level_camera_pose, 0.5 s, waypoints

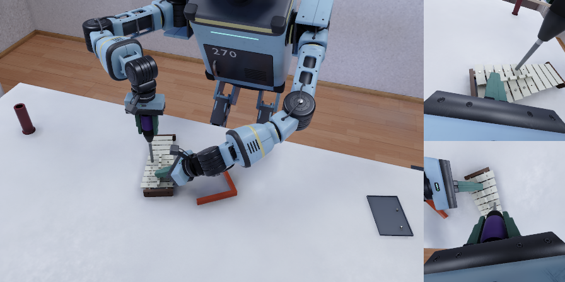R -198 788 936, -1 100 -5, -100 -1 7, 37. L -166 908 863, -80 54 27, 32 0 95, 0. Base. Camera 965, 0 67 75, 100 0 0
R451697484499600495400499507037 L459727466420554527532500595000 B500500500

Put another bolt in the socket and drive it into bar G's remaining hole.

R450699484499600495400499507001 L459729466421555527532500595000
